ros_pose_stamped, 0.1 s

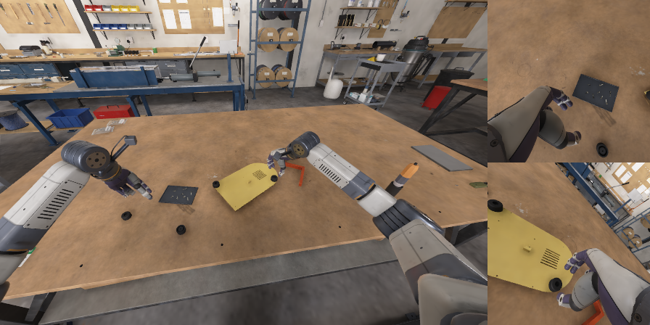R 651 -234 90, 1 0 -100, 94 34 0, 48, tips 15 15 124, 24 78 125, 6 78 125, -10 40 63, -22 39 57. L 554 276 128, -22 -50 -84, -73 -49 48, 53, tips 14 -13 125, 24 -80 126, 6 -81 126, -10 -40 66, -21 -39 59. Base. Head -8 40. Camera 134 -12 588, 76 -11 -64, -14 -99 0
right_pose: {position: {x: 0.6514, y: -0.2339, z: 0.0897}, orientation: {x: 0.575, y: 0.818, z: 0.000, w: 0.004}}
right_gripper: {position: 0.0482}
right_thumb: {thumb_x: 0.0145, thumb_y: 0.0150, thumb_z: 0.1243}
right_index: {index_x: 0.0240, index_y: 0.0778, index_z: 0.1252}
right_middle: {middle_x: 0.0058, middle_y: 0.0785, middle_z: 0.1248}
right_ring: {ring_x: -0.0099, ring_y: 0.0400, ring_z: 0.0630}
right_little: {little_x: -0.0218, little_y: 0.0393, little_z: 0.0569}
left_pose: {position: {x: 0.5545, y: 0.2760, z: 0.1280}, orientation: {x: 0.864, y: -0.417, z: 0.011, w: 0.283}}
left_gripper: {position: 0.0527}
left_thumb: {thumb_x: 0.0145, thumb_y: -0.0129, thumb_z: 0.1246}
left_index: {index_x: 0.0236, index_y: -0.0805, index_z: 0.1257}
left_middle: {middle_x: 0.0059, middle_y: -0.0807, middle_z: 0.1255}
left_ring: {ring_x: -0.0099, ring_y: -0.0399, ring_z: 0.0659}
left_little: {little_x: -0.0209, little_y: -0.0390, little_z: 0.0593}
base: {forward: 0.0000, left: 0.0000, turn_left: 0.000}
head: {pan: -0.144, tilt: 0.697}

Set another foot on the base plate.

right_pose: {position: {x: 0.6516, y: -0.2339, z: 0.0906}, orientation: {x: 0.575, y: 0.818, z: 0.000, w: 0.003}}
right_thumb: {thumb_x: 0.0146, thumb_y: 0.0151, thumb_z: 0.1244}
right_index: {index_x: 0.0240, index_y: 0.0779, index_z: 0.1252}
right_middle: {middle_x: 0.0058, middle_y: 0.0785, middle_z: 0.1247}
right_ring: {ring_x: -0.0099, ring_y: 0.0400, ring_z: 0.0643}
right_little: {little_x: -0.0208, little_y: 0.0393, little_z: 0.0589}
left_pose: {position: {x: 0.5537, y: 0.3239, z: 0.1123}, orientation: {x: 0.858, y: -0.483, z: 0.003, w: 0.173}}
left_gripper: {position: 0.0542}
left_thumb: {thumb_x: 0.0155, thumb_y: -0.0119, thumb_z: 0.1246}
left_index: {index_x: 0.0236, index_y: -0.0815, index_z: 0.1257}
left_ring: {ring_x: -0.0099, ring_y: -0.0400, ring_z: 0.0655}
left_little: {little_x: -0.0207, little_y: -0.0389, little_z: 0.0593}
base: {forward: 0.0000, left: -0.0002, turn_left: 0.000}
head: {pan: -0.144, tilt: 0.699}
